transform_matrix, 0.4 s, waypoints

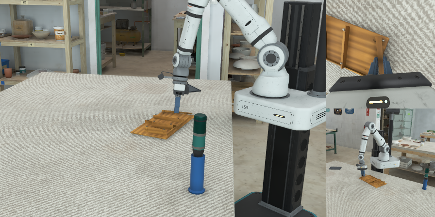R 256 -346 779, 20 7 -98, -70 -69 -19, 14. Base. Camera 1557 851 1335, -68 -67 -30, -71 71 1
matrix: 0.688 -0.698 0.199 0.256 -0.721 -0.690 0.072 -0.346 0.088 -0.193 -0.977 0.779; gripper: 0.014
base: 0.000 0.000 0.000

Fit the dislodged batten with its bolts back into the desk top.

matrix: 0.703 -0.711 0.004 0.256 -0.711 -0.703 0.003 -0.347 0.000 -0.005 -1.000 0.836; gripper: 0.011
